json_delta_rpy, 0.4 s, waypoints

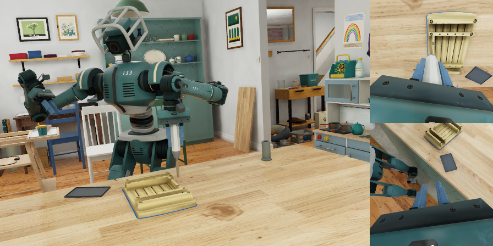R 375 -173 303, 0 64 -77, 97 17 15, 24. L 444 444 192, -1 -1 -100, 50 -86 1, 30. Base. Camera 1465 946 447, -90 -41 -16, -40 91 -8

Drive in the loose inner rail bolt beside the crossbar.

{"right": {"position": {"x": -0.1, "y": -0.2, "z": -0.2}}, "left": {"position": {"x": 39.4, "y": 36.0, "z": -6.5}, "rotation": {"roll": 0.5, "pitch": -0.3, "yaw": 0.0}, "grip": 0.00}, "base": {"forward": -0.1, "left": 0.0, "turn_left": 0.0}}
